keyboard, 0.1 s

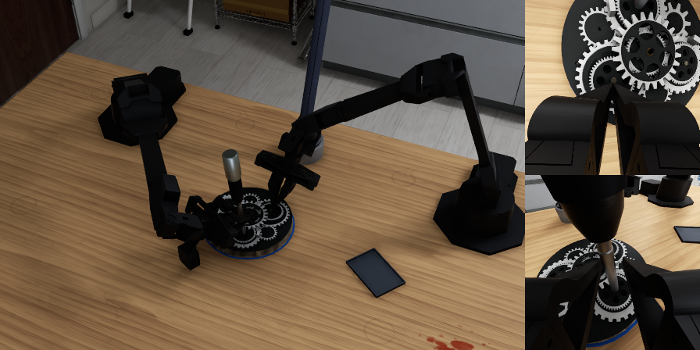R -61 1147 1103, 71 44 54, 62 -4 -78, 23. L 13 1187 1182, -30 92 -26, -88 -16 45, 0. Camera 1231, -1 68 73, 100 1 0

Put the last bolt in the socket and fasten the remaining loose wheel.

R> f1 z6
